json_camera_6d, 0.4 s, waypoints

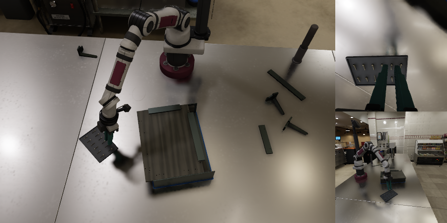R -240 116 1194, -16 63 76, 59 68 -44, 13. Camera 1108, 0 -54 -84
{"arm": {"position": [-0.240, 0.116, 1.194], "rotation": [0.793, -0.373, 0.481, 0.586, 0.682, -0.437], "gripper": 0.013}}

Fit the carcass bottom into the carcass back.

{"arm": {"position": [-0.240, 0.132, 1.211], "rotation": [0.788, -0.380, 0.484, 0.593, 0.678, -0.433], "gripper": 0.013}}
